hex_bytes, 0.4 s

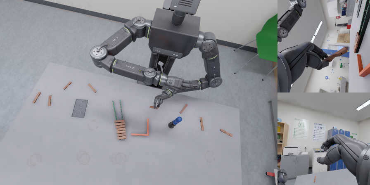R 286 661 350, 88 46 14, 44 -66 -61, 30, tips 13 18 104, 20 61 105, 5 61 105, -8 34 55, -18 33 50. L 174 981 315, -31 34 -89, 77 64 -3, 4, tips 12 -29 105, 21 -45 106, 5 -47 105, -8 -36 47, -18 -35 43. Base. Camera 1137, 5 92 40, 100 -5 0

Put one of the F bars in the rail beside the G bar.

5336E67406B576DB399DC80080080080080080080080C8018008008008008008008587578338637F8871FFF800800800800800800800800800800800800800800800800800800
